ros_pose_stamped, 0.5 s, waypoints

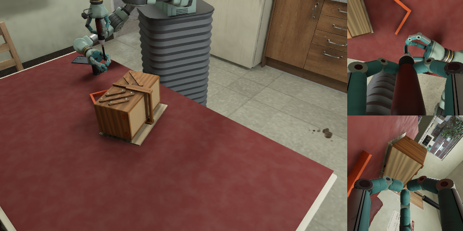R 466 165 127, -39 90 -19, -8 18 98, 8, tips 0 -12 132, 10 6 133, -10 6 133. L 462 164 305, 1 0 -100, 93 -36 1, 26, tips 0 23 132, 18 -9 132, -17 -9 132. Base. Camera 634 1547 835, -29 -74 -61, -93 37 -1
right_pose: {position: {x: 0.4662, y: 0.1650, z: 0.1268}, orientation: {x: 0.159, y: -0.756, z: -0.622, w: 0.129}}
right_gripper: {position: 0.0082}
right_thumb: {thumb_x: 0.0000, thumb_y: -0.0125, thumb_z: 0.1325}
right_index: {index_x: 0.0103, index_y: 0.0059, index_z: 0.1331}
right_middle: {middle_x: -0.0103, middle_y: 0.0062, middle_z: 0.1329}
left_pose: {position: {x: 0.4621, y: 0.1644, z: 0.3053}, orientation: {x: 0.824, y: 0.566, z: 0.006, w: 0.002}}
left_gripper: {position: 0.0255}
left_thumb: {thumb_x: 0.0000, thumb_y: 0.0227, thumb_z: 0.1318}
left_index: {index_x: 0.0180, index_y: -0.0094, index_z: 0.1317}
left_middle: {middle_x: -0.0173, middle_y: -0.0085, middle_z: 0.1317}
base: {forward: 0.0000, left: 0.0000, turn_left: 0.000}

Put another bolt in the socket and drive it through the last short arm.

right_pose: {position: {x: 0.4661, y: 0.1649, z: 0.1269}, orientation: {x: 0.159, y: -0.756, z: -0.622, w: 0.129}}
right_gripper: {position: 0.0081}
right_thumb: {thumb_x: 0.0000, thumb_y: -0.0126, thumb_z: 0.1322}
right_index: {index_x: 0.0096, index_y: 0.0057, index_z: 0.1330}
right_middle: {middle_x: -0.0097, middle_y: 0.0059, middle_z: 0.1329}
left_pose: {position: {x: 0.4617, y: 0.1640, z: 0.3149}, orientation: {x: 0.825, y: 0.566, z: 0.006, w: 0.002}}
left_gripper: {position: 0.0110}
left_thumb: {thumb_x: 0.0000, thumb_y: 0.0078, thumb_z: 0.1217}
left_index: {index_x: 0.0000, index_y: 0.0017, index_z: 0.1176}
left_middle: {middle_x: -0.0003, middle_y: 0.0016, middle_z: 0.1187}
base: {forward: 0.0001, left: 0.0000, turn_left: 0.000}
